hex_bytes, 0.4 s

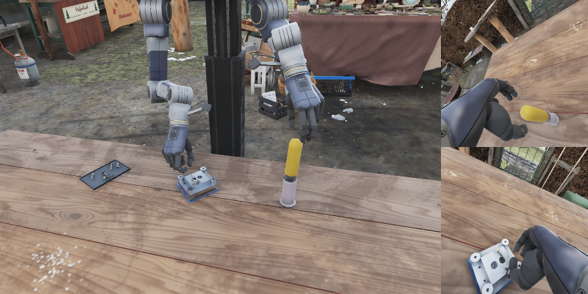R -126 584 793, 24 97 -10, -39 0 -92, 4, tips 17 33 106, 18 61 108, 7 43 74, -10 41 66, -21 39 59. L 190 406 712, 6 100 2, -26 -1 97, 60, tips 15 -9 124, 23 -85 125, 6 -84 125, -10 -40 66, -21 -39 60. Base. Camera 662, -2 54 84, 100 4 0

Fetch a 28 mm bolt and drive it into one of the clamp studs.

8837E48626C8803C3AF588008008008008008008008008008008008008008008008008008008008008005F1800800800800800800800800800800800800800800800800800800
